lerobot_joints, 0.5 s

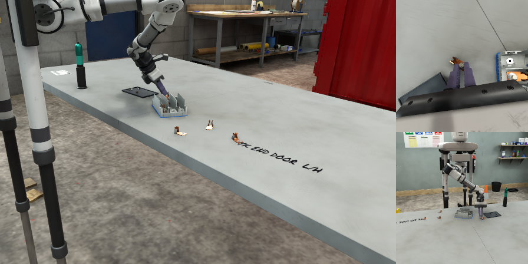R joints 36 103 -124 121 -132 63 117, 734 70 791, 52 -12 -84, -26 -97 -2, 11. Torso joints 648. Base. Camera -193 -1081 1210, 65 65 -38, 72 -69 4
{"j1.pos": 36.3, "j2.pos": 103.1, "j3.pos": -123.5, "j4.pos": 120.7, "j5.pos": -132.1, "j6.pos": 63.3, "j7.pos": 116.9, "grip.pos": 10, "t1.pos": 647.5, "forward.pos": 0.0, "left.pos": 0.0, "turn_left.pos": 0.0}

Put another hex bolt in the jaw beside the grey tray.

{"j1.pos": 36.2, "j2.pos": 102.4, "j3.pos": -124.0, "j4.pos": 120.4, "j5.pos": -133.1, "j6.pos": 63.3, "j7.pos": 117.3, "grip.pos": 0, "t1.pos": 647.7, "forward.pos": 0.0, "left.pos": -0.1, "turn_left.pos": 0.0}
